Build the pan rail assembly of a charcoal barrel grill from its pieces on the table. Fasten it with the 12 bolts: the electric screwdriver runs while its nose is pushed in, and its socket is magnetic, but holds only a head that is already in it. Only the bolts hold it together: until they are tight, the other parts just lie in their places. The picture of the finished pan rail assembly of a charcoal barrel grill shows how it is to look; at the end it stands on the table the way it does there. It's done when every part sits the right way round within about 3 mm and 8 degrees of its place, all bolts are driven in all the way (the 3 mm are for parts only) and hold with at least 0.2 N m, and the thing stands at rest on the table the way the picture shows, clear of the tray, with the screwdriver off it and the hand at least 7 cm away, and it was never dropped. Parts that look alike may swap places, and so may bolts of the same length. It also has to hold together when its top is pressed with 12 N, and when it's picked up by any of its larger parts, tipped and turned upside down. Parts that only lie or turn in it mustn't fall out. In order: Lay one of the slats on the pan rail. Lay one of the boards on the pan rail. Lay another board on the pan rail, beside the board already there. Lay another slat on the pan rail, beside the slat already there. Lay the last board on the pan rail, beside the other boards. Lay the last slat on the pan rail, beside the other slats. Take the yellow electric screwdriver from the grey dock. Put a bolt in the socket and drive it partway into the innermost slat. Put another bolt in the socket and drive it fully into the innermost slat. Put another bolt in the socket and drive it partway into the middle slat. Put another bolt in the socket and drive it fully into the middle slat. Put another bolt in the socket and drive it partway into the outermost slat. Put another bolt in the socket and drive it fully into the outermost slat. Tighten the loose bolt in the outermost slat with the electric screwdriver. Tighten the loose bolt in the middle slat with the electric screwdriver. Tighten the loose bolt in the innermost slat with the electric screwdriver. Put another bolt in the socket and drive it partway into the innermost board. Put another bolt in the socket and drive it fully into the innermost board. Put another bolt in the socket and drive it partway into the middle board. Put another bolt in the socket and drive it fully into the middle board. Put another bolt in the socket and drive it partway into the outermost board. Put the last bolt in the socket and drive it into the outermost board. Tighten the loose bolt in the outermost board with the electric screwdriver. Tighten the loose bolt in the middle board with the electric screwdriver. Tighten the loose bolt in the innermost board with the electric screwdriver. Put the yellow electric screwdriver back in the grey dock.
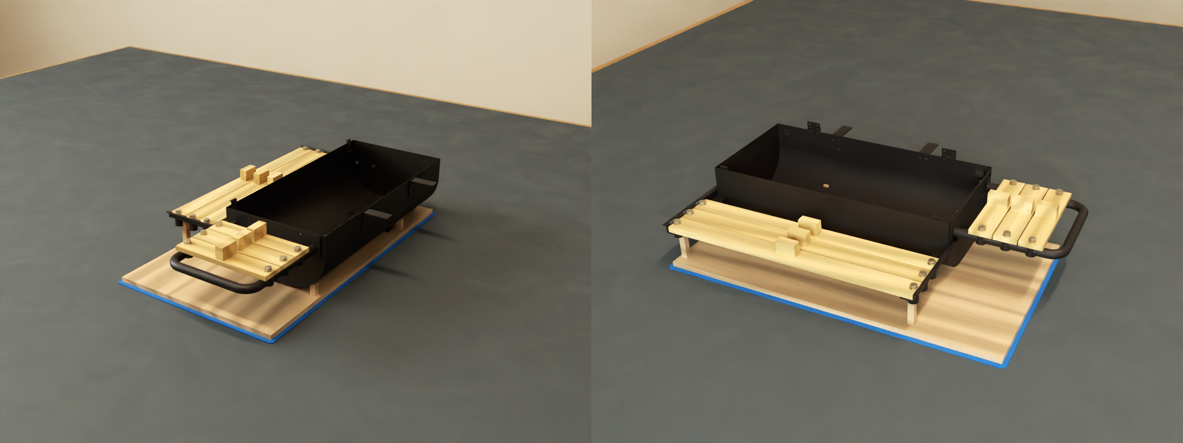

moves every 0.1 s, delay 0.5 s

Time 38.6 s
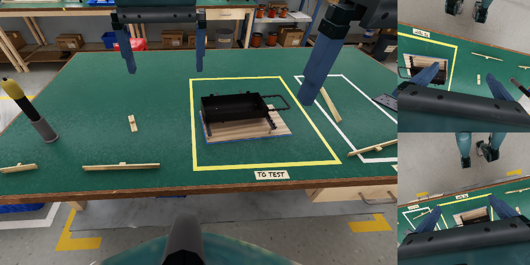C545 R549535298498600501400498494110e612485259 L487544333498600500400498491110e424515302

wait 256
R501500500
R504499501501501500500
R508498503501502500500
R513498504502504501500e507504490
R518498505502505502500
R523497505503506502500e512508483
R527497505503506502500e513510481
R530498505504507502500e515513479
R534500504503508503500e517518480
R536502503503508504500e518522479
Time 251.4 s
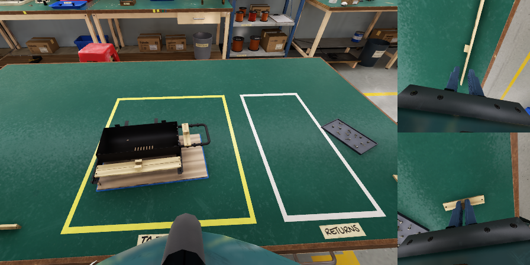C545 R648622319498600499493499400007e638541249 L356611289500600498507498400021e370544217

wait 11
R500497500
R499490500
R499479499
R500467499
R499458500
R492456503
R481462506500499500500
R465475510
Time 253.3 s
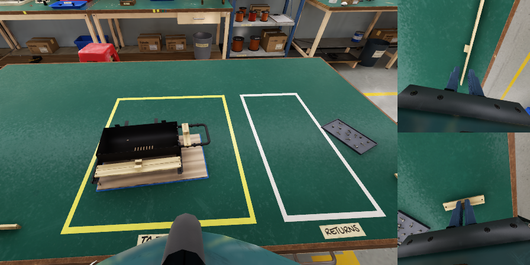C545 R648619319498600499493499400007e638540248 L356611289500600498507498400021e370544217

R454488513499498500500
R448496515499497501500
R448499515500498501500
R448500514500498500500
R447501513500498500500
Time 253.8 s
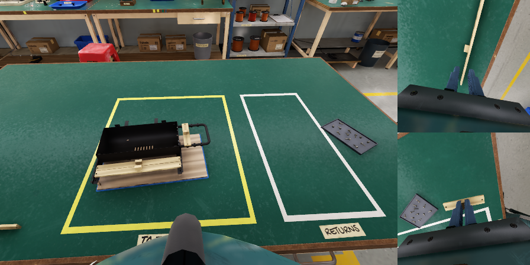C545 R643599320499600500494500400007e638536245 L356611289500600498507498400021e370544217

R447501513500498500500
R447501514500498501500
R448501514500498501500e487519534
R449500514500497500500
R448500514
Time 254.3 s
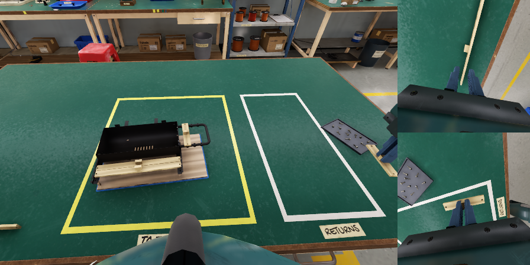C545 R616598327499600499498499400007e637543254 L356611290500600498507498400021e370544217

R446500514500498500500
R446500515500498501500
R447500515500498501500
R448501515500498500500e470504537
R449501514500497500500
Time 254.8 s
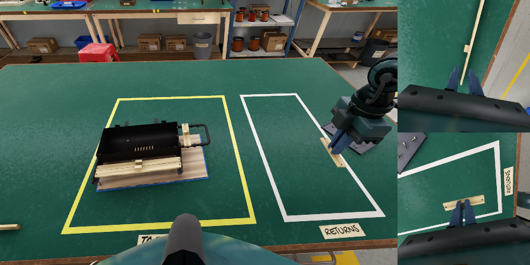C545 R588598333499600499502499400007e631554270 L356611290500600498507498400021e370544217

R450500515e468497533
R450500514501498501500e467493531
R449499514501498500500
R447499514500497500500
R446500515
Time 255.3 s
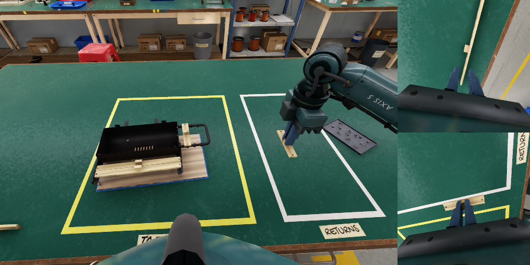C545 R561598340499600498505498400007e616561290 L356611289500600498507498400021e370543217

R446500515501498501500
R446499514501498501500
R447499515501498500500
R448500516500498500500
R452502515501498500500
